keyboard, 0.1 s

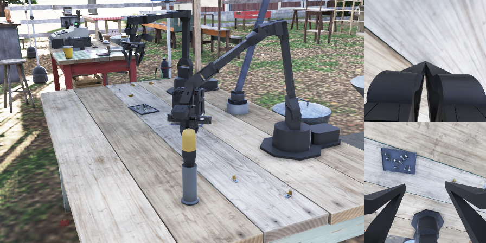R -247 315 1888, -3 100 -2, -69 -1 72, 66. L 11 491 1232, -6 98 -20, 93 -2 -37, 0. Camera 525, -1 31 95, 100 2 0

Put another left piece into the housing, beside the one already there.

L> z15
